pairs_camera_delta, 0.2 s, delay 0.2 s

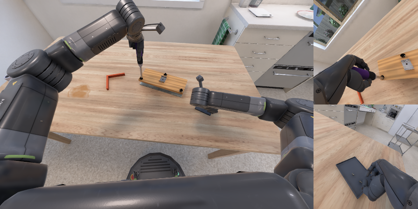R 285 8 621, 3 25 97, 100 2 -3, 1, tips 18 35 106, 18 59 108, 7 43 74, -10 40 66, -21 39 60. L -90 -256 559, -11 56 82, 0 83 -56, 23, tips 15 -27 124, 24 -65 125, 6 -65 125, -10 -43 56, -22 -42 51. Base. Head -3 53. Camera 562, 0 -54 -84

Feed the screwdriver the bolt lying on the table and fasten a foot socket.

R: position x=+0 y=+0 z=+0 grip=+1 thumb thumb_x=+0 thumb_y=+0 thumb_z=+0 index index_x=+0 index_y=+0 index_z=+0 middle middle_x=+0 middle_y=+0 middle_z=+0 ring ring_x=+0 ring_y=+0 ring_z=+0 little little_x=+0 little_y=+0 little_z=+0 | L: position x=-1 y=+4 z=+9 grip=-14 thumb thumb_x=+1 thumb_y=-21 thumb_z=-7 index index_x=-2 index_y=+10 index_z=-3 middle middle_x=+0 middle_y=+9 middle_z=-4 ring ring_x=+0 ring_y=+1 ring_z=+0 little little_x=+0 little_y=+0 little_z=+0 | base forward=+0 left=+0 turn_left=+0.0
